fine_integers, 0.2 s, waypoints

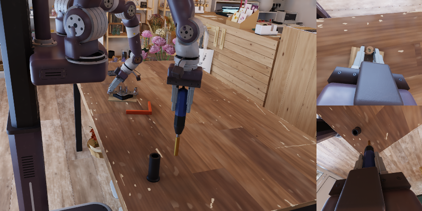R 300 -403 1072, 0 0 -100, 86 -50 0, 33. L 297 438 821, -55 19 -81, 32 95 0, 29. Base. Camera -85 -1118 1426, 36 84 -40, 93 -37 7
29964,-40285,107176,-27220,-15657,-40,3251,29662,43808,82132,-4075,-24885,-1299,2925,0,0,0

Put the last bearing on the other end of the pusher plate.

29956,-40273,107299,-27255,-15663,-62,2249,29708,43900,82360,-4064,-24895,-1305,2925,0,-3,-1
